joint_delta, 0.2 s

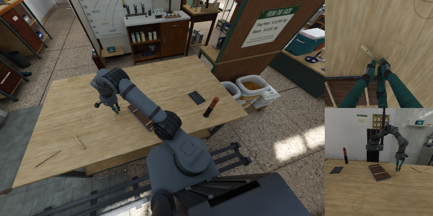R joints -26 -13 57 72 -16 59 46, 559 360 68, 0 0 -100, 39 92 0, 18. Torso joints 740. Base. Camera 8 148 802, 54 -16 -83, -29 -96 0

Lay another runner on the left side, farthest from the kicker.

R535479496506500498282496
